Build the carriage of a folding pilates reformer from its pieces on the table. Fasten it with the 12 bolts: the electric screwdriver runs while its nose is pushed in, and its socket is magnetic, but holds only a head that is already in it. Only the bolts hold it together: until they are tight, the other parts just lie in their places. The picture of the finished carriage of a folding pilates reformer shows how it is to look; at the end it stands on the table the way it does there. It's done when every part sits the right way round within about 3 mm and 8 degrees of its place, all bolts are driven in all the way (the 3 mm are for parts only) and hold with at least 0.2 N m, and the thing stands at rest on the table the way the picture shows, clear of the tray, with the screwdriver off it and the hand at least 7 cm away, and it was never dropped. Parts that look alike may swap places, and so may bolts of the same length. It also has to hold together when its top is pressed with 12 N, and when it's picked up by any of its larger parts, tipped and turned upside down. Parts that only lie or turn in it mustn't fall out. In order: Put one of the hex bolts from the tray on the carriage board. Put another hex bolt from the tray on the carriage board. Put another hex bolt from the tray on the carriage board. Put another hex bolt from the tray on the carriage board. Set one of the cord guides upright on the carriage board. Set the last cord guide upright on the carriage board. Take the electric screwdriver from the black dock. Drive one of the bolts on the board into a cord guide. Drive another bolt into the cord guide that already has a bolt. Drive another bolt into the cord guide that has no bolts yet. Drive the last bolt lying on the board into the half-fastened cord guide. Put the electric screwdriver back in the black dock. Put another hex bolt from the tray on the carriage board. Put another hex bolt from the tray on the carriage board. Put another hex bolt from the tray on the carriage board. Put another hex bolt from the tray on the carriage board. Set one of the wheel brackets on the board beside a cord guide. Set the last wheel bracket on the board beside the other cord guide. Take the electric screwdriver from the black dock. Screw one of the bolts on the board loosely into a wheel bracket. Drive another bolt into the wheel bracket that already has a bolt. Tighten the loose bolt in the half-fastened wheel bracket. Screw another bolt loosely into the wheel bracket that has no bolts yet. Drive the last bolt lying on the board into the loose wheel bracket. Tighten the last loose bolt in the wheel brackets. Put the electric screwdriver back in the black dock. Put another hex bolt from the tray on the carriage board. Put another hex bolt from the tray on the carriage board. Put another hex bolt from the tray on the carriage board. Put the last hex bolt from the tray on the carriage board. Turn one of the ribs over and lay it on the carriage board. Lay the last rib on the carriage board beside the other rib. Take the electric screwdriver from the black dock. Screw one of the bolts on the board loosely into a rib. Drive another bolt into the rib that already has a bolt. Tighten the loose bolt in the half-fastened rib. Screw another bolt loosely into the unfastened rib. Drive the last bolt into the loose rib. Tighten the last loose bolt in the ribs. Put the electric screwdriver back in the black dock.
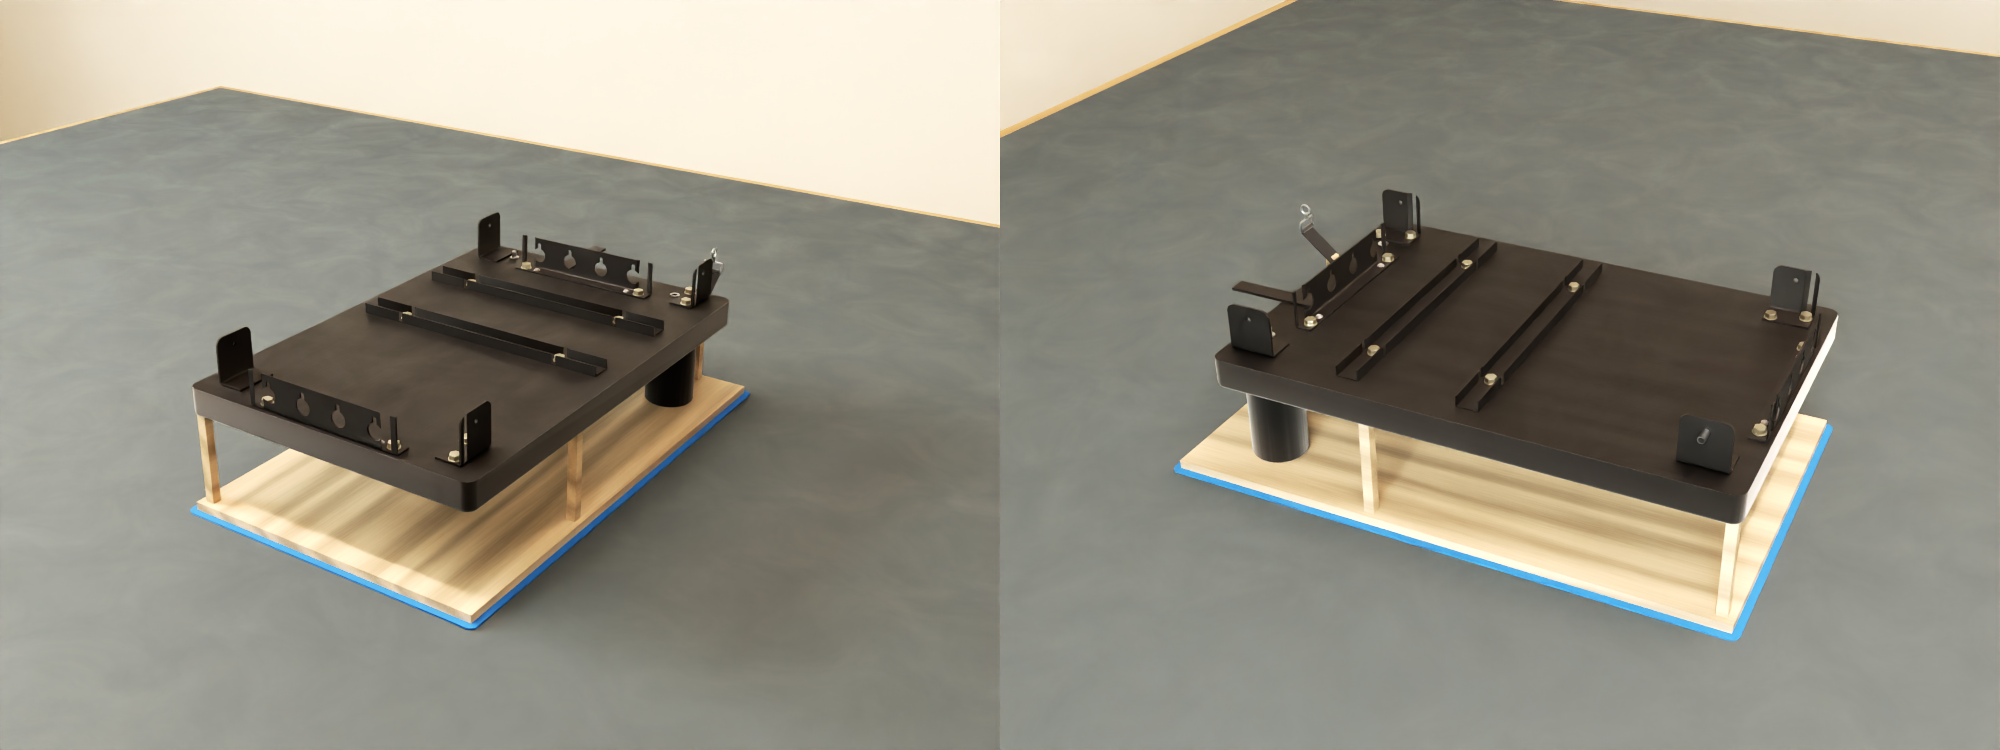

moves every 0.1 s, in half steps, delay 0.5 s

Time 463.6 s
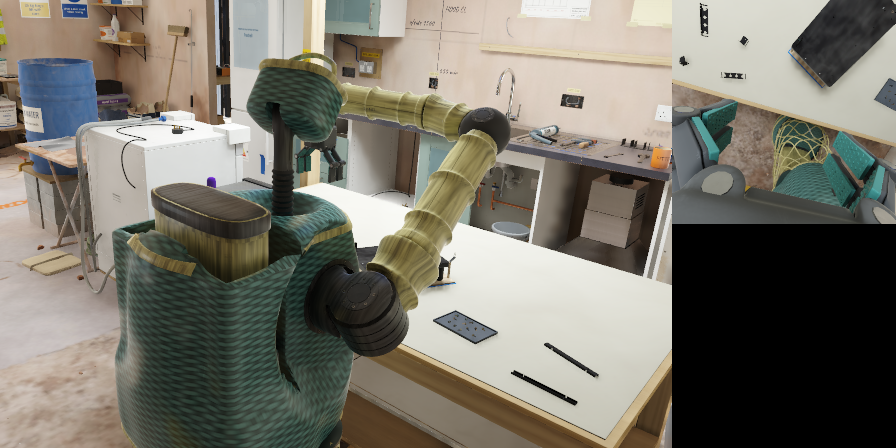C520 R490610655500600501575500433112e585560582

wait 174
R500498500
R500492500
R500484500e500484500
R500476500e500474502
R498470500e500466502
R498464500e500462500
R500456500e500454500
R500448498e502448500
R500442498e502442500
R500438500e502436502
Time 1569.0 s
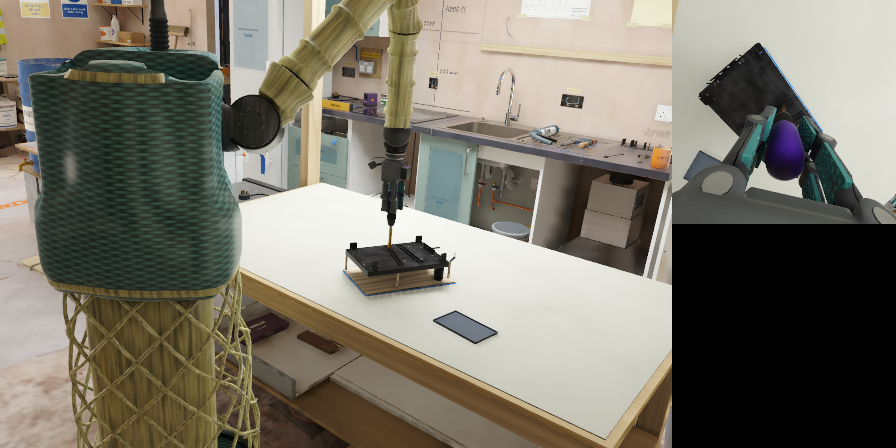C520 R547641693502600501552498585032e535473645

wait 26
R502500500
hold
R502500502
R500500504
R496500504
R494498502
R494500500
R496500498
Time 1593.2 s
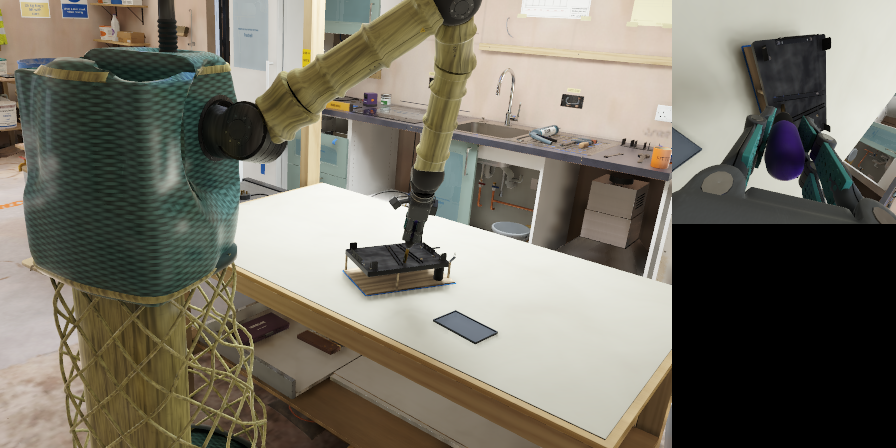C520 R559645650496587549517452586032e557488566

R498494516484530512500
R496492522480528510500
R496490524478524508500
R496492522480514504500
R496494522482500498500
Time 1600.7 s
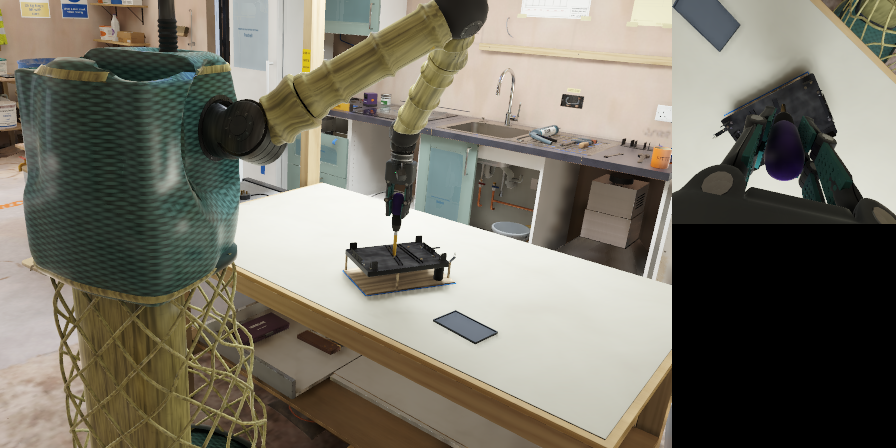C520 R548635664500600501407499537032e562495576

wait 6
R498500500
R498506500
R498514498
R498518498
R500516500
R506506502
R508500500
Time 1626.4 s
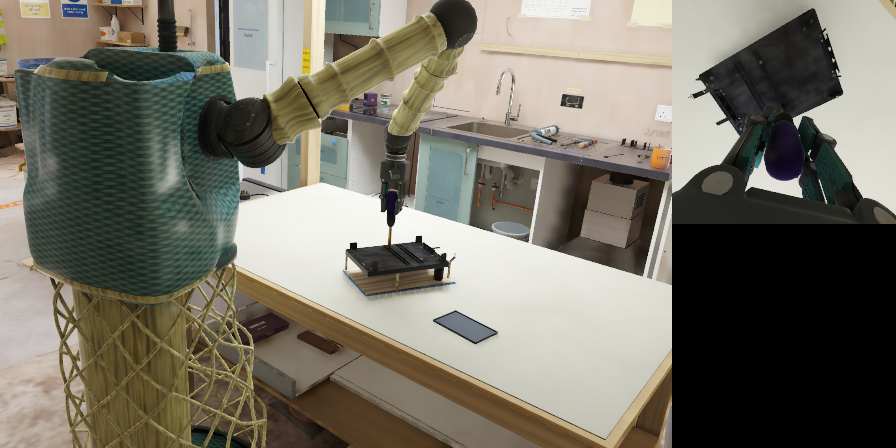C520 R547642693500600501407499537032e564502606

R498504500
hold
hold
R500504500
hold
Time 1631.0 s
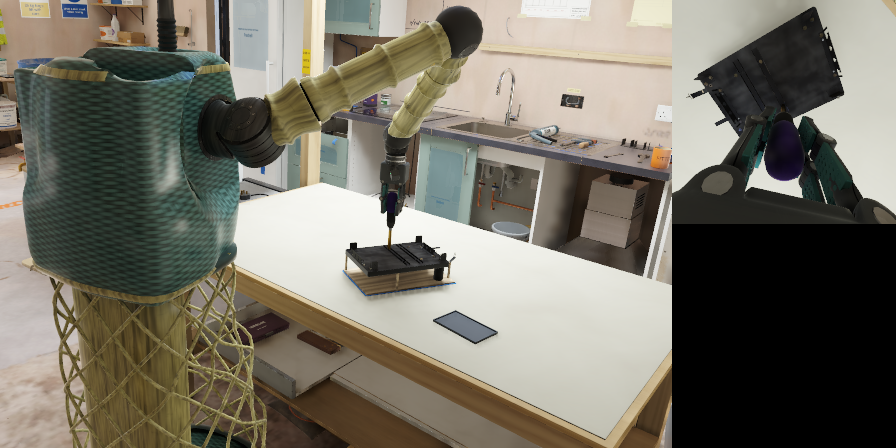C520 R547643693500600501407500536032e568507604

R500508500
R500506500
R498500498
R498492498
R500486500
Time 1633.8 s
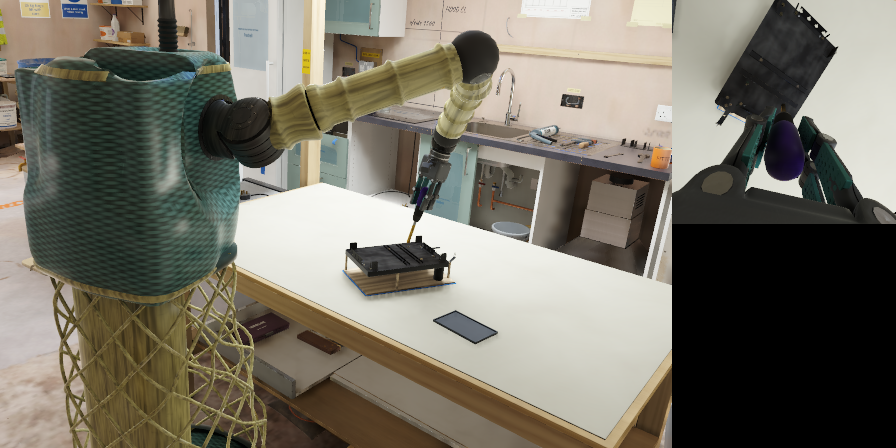C520 R571637695477597505440482578032e575519590

R498498500
R500502504
R502504508
R504510510
R504514510
R502512508
R502504504
R500500500
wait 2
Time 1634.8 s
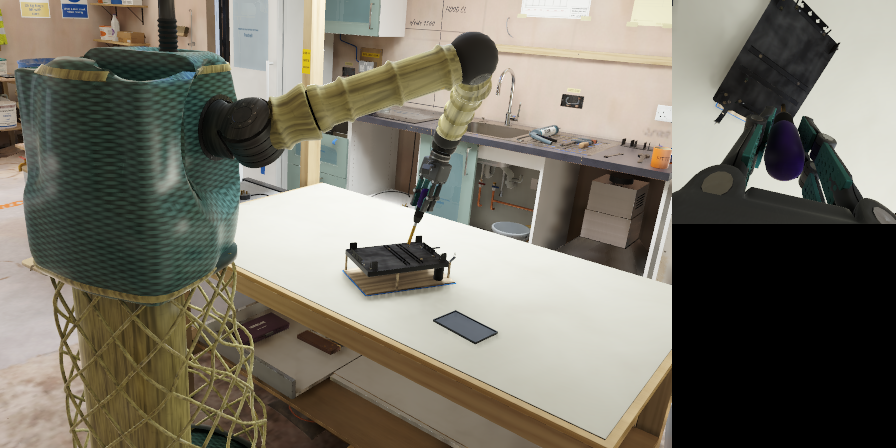C520 R572640697476597505440482578032e575520593

hold
hold
hold
hold
hold
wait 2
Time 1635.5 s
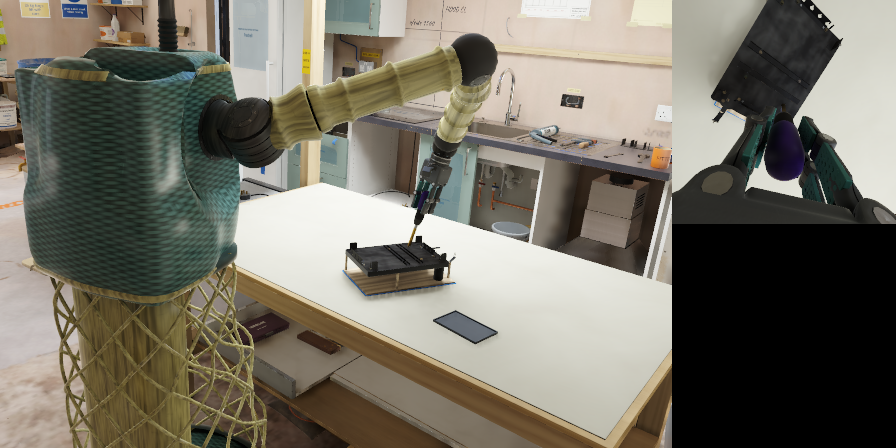C520 R572641698477597505440482578032e575521594

hold
R496498500
R496500500
hold
R498500500
R498502500
R498502500498502500500
R498502500498506500500
R500502500496514500500
R510504498494520508500
R520508496494524516500
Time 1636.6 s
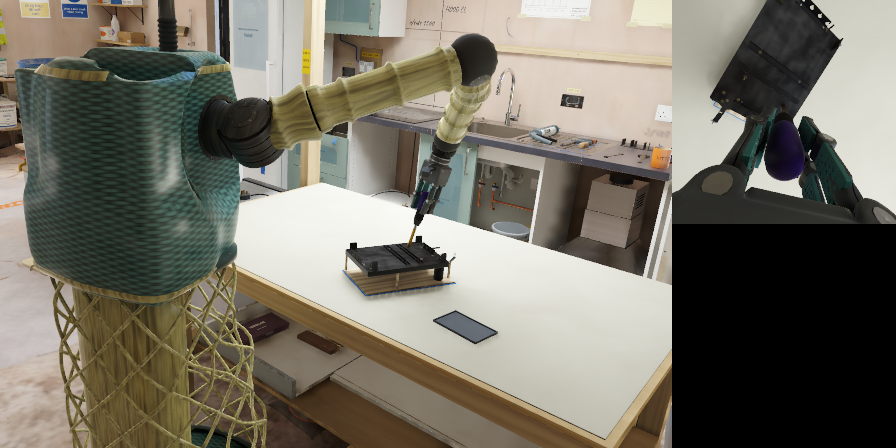C520 R572642698477597505440482578032e575521594

R526510496494526522500
R528512496494526522500
R524512498492526520500
R520512498490526518500
R510508498498506510500
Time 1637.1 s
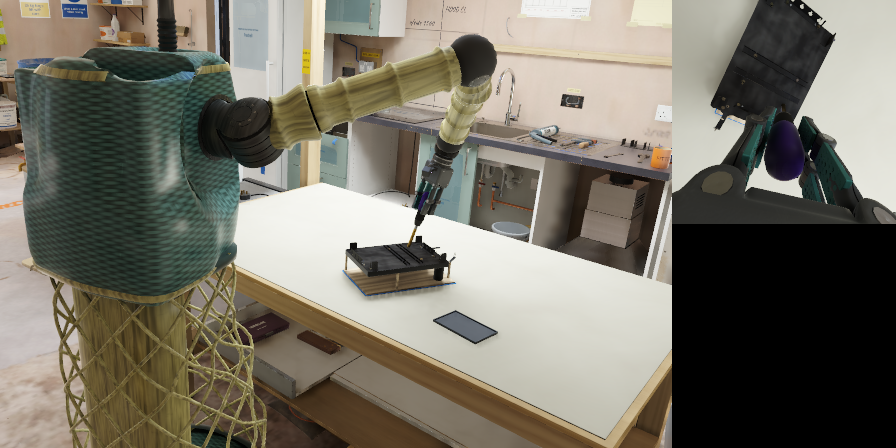C520 R574642697471595505453481586032e576523594

R502504500510482500500
R498500500516470494500
R498500500518466494500
R498500500518466496500
R500500500518466496500
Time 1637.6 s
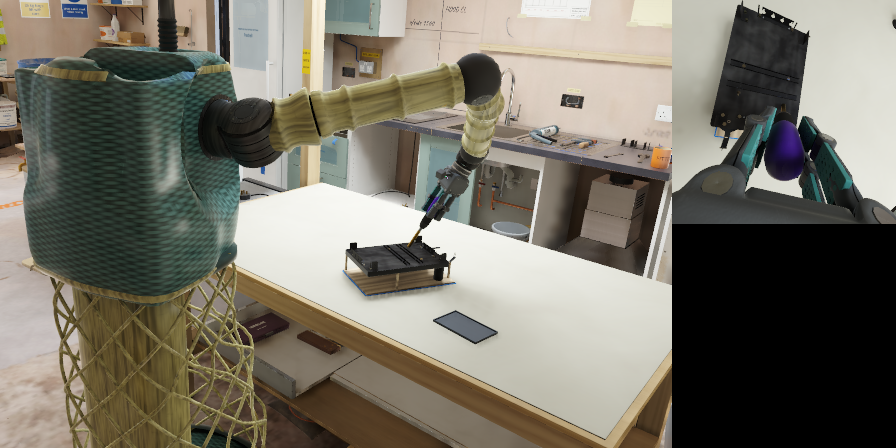C520 R581645696453588508474478594032e579532593

R498500500518466496500
R498500500518466496500
R498498500518466494500
R498498500516468496500
R498500500516468496500
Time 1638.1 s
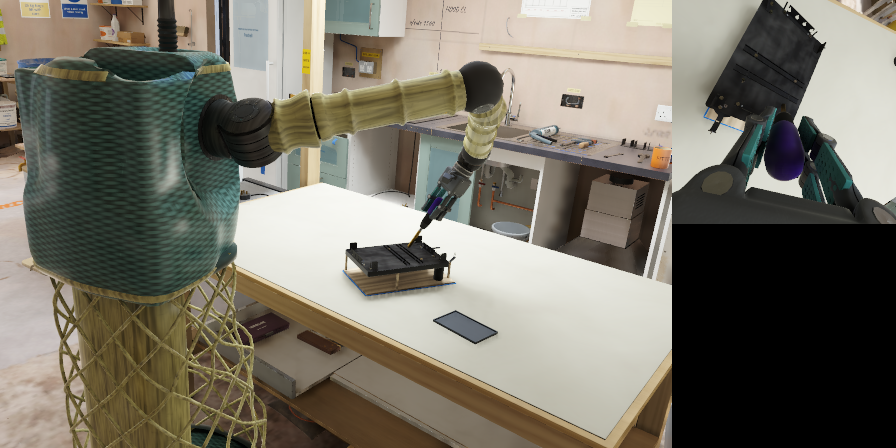C520 R581645696453588508447465577032e580536590

R498500500516468496500
R498500500506488498500
R496500500492516500500
R496498500484530500500
R496498500482532500500
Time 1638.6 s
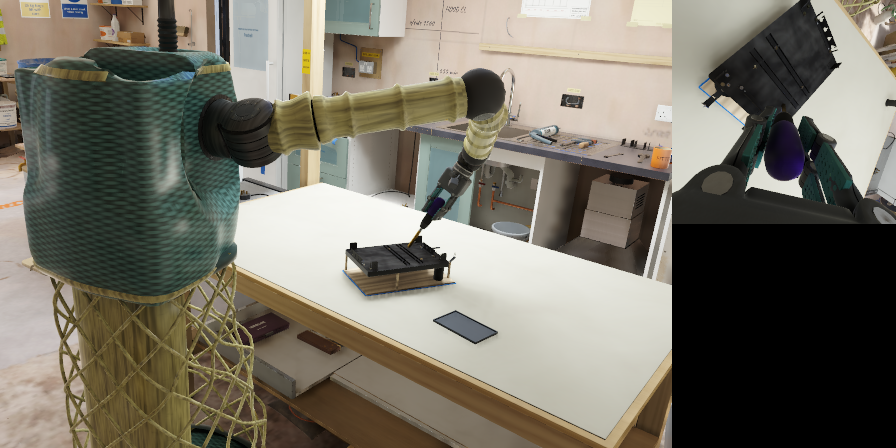C520 R581645696453588508425456550032e581540588

R494498502482532500500
R490496502482532498500
R484492502484530492500
R478490502484528488500
R474490504486526484500
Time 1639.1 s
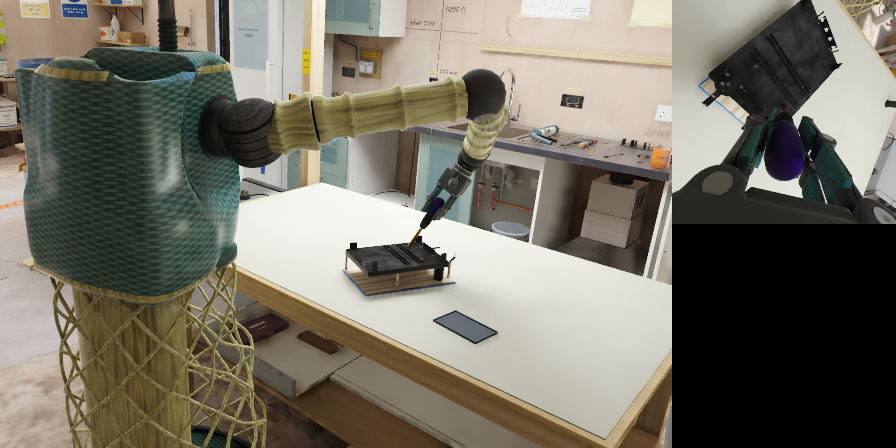C520 R580645696454588508432459561032e581539588

R474490504488522484500
R474490504494508484500
R476492502500492482500
R476494502502482482500
R478494502502478482500
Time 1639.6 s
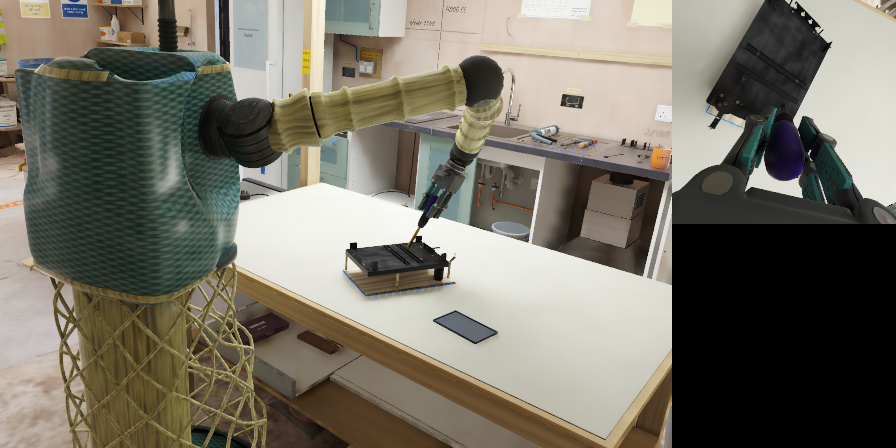C520 R577643697464593507450475583032e578530591

R484496502500484488500
hold
R500498500
hold
Re520552470
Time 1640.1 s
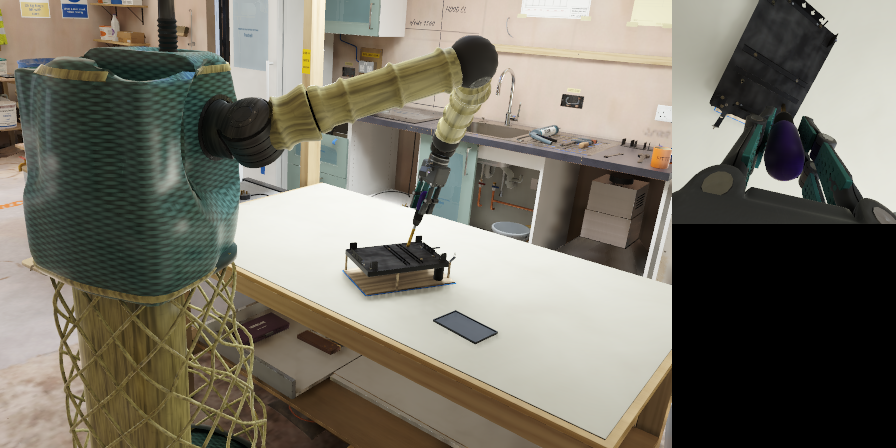C520 R570641698480598505441484579032e575520594

hold
hold
hold
R496498500
R494496500
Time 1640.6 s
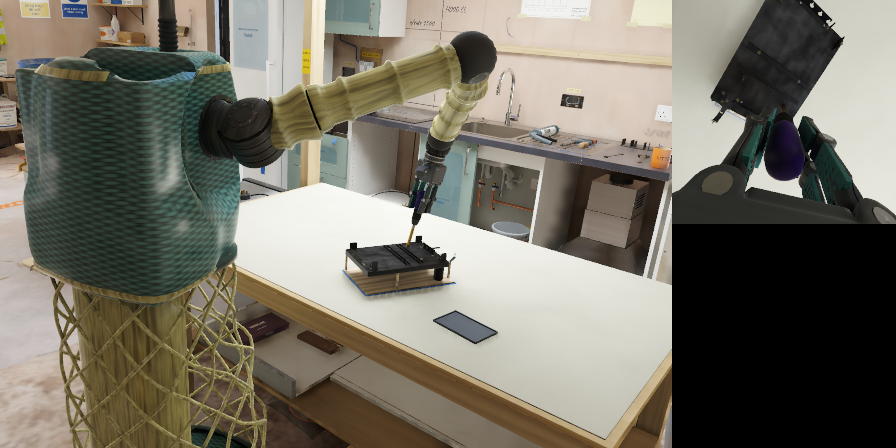C520 R569641698482598503439486578032e576524592

R496494500
R500494500
R500490502
R498486502
R496484500
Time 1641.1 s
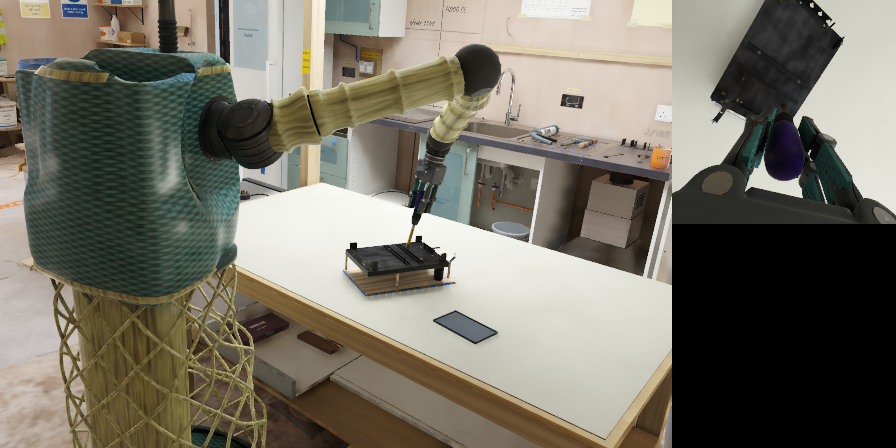C520 R569641698482598504439486578032e577526591

R494482498500500498500
R486480498500500492500
R474478498498500486500
R464482496498500480500
R460484497498500478500
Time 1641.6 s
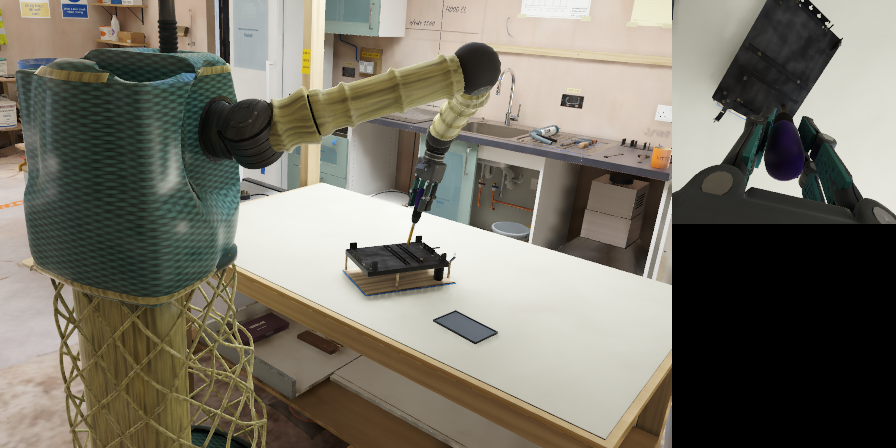C520 R569639698482598503439486578032e577525591

R466490496496500484500
R480494498498500490500
R492500498
hold
R498496500
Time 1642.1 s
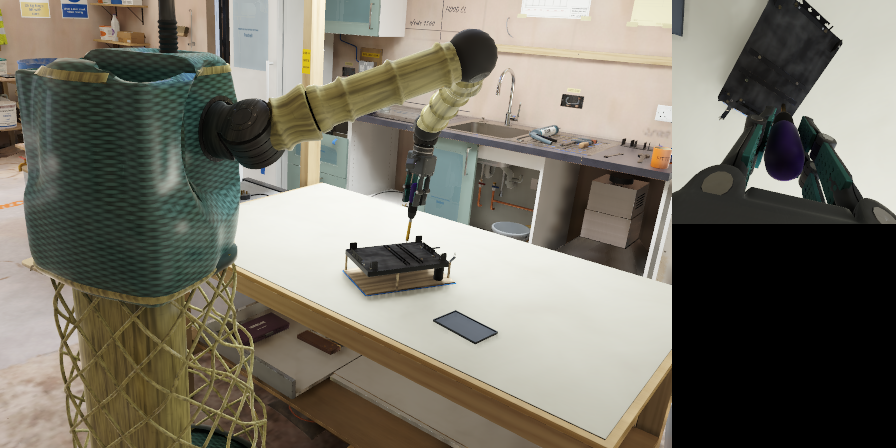C520 R562635698496600502438496578032e573516593

hold
hold
hold
hold
hold
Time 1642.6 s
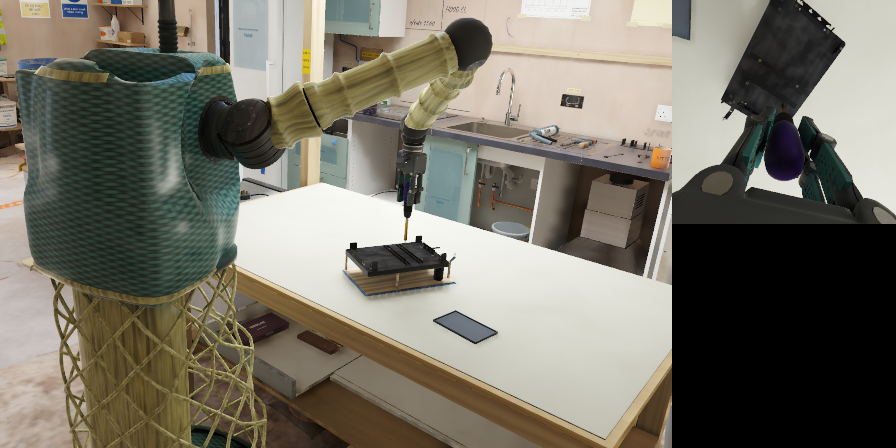C520 R560635697500600501438499578032e571513595

hold
hold
hold
hold
hold
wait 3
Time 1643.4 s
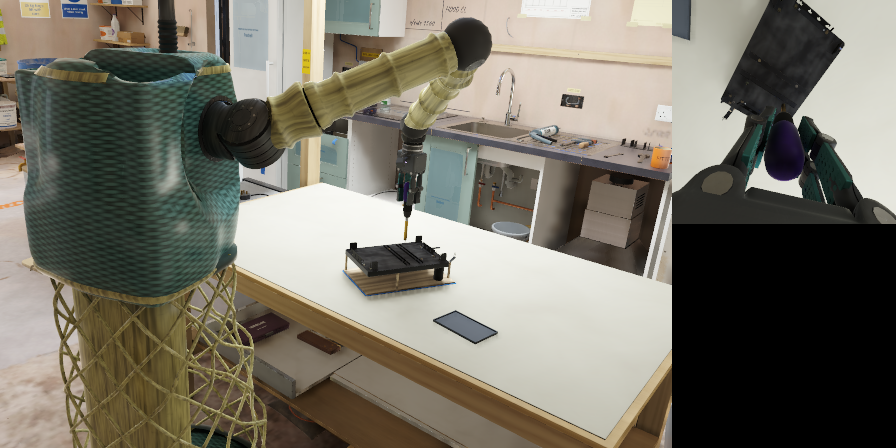C520 R560634697500600501438499578032e571513595

hold
R496496500500506500500
R492496502500512500500
R484494502500522498500
R480494502498532498500
R476492502500540500500
R474494502500544500500
R476496500500540500500
R480498502500532500500
R486498502500522500500
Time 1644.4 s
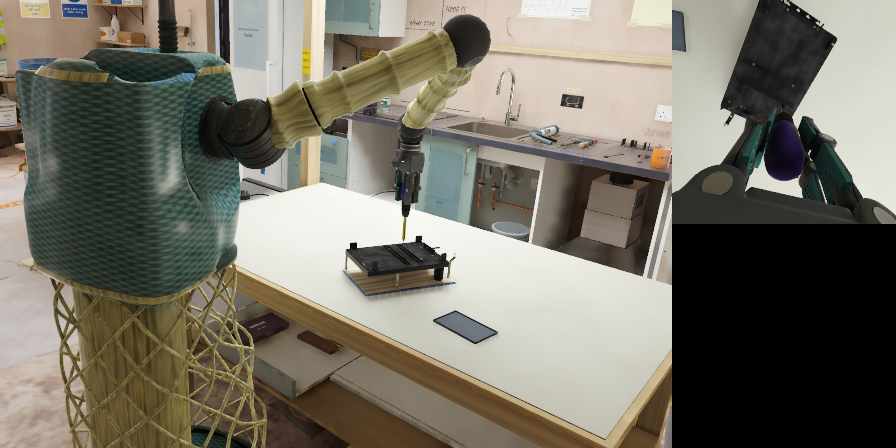C520 R557634698501600501452500588032e570510598

R492498500500512500500
hold
hold
hold
R498498500
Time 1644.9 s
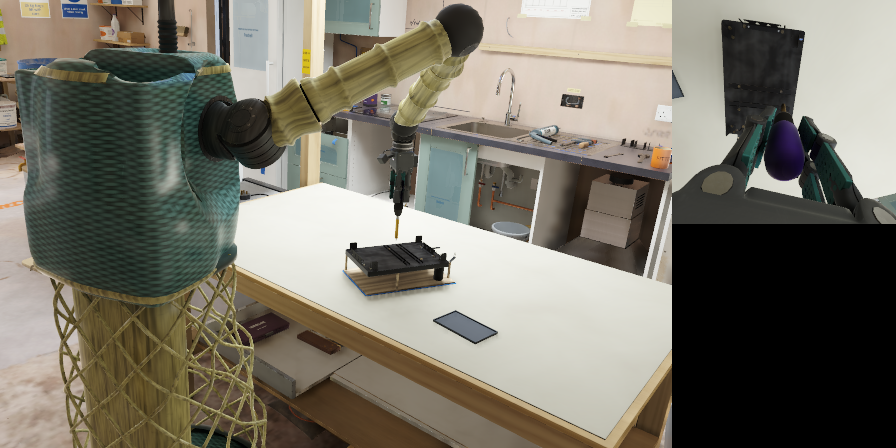C520 R552634698501600501483499599032e567505602

hold
hold
hold
hold
hold
hold
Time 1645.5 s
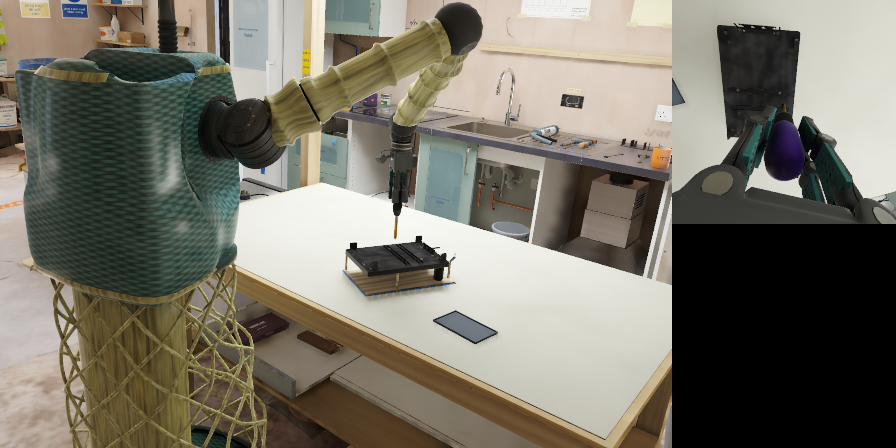C520 R552634698501600501485499599032e566505602

hold
hold
hold
hold
hold
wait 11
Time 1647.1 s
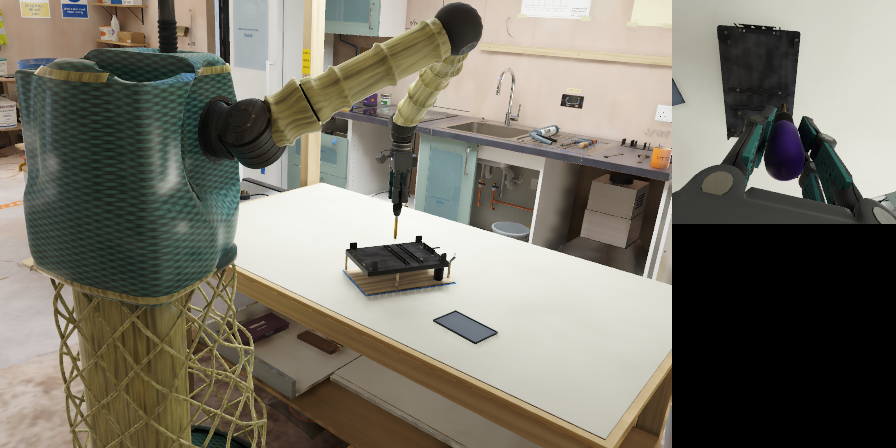C520 R552634698501600501485499599032e566505602

hold
hold
hold
hold
hold
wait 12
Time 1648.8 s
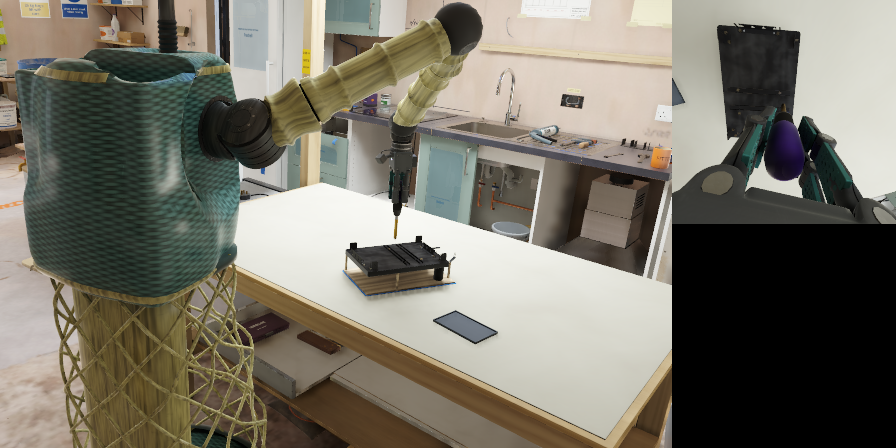C520 R552634698501600501485499599032e566505602

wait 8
R498502500
R500510498
R500516498500502500500
R500520500
R502518502
R506508504
R510498506
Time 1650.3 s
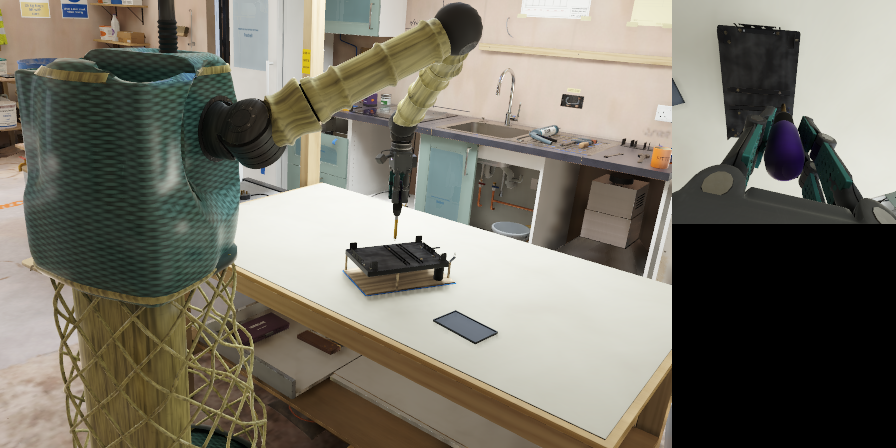C520 R552635698501600501485499599032e567505603

R510496506
R510498504
R508498504
R508498506
R510498504
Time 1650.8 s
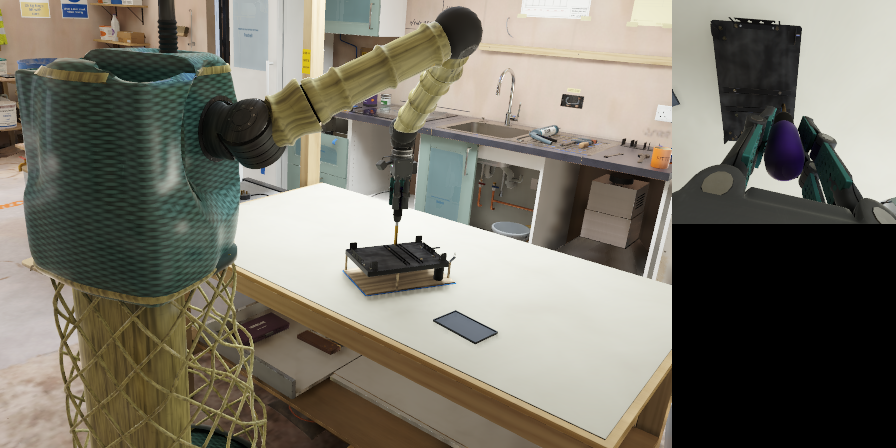C520 R553639699501600501485499599032e567507605

R510498504
R510496504
R508496504
R504498502
R502498502
